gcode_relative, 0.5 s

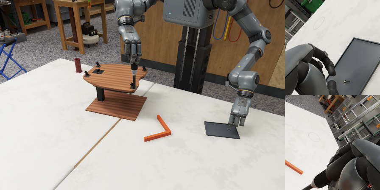R 636 104 1084, 10 7 -99, 49 87 11, 14, tips 8 32 122, 25 66 124, 6 60 123, -14 43 57. L 374 497 798, 1 9 -100, -98 -19 -3, 0, tips 17 -34 108, 25 -58 109, 6 -44 75, -13 -41 67. Base. Camera 1197 638 1406, -64 -55 -54, -66 75 2

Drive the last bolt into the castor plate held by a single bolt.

T1 G91 G1 X-0.1 Y0.3 Z-4.3 A0.0 B0.0 C0.0 S0.1
T1 M100 (index) 0.0 1.8 0.1
T1 M100 (middle) 0.0 -1.9 -1.1
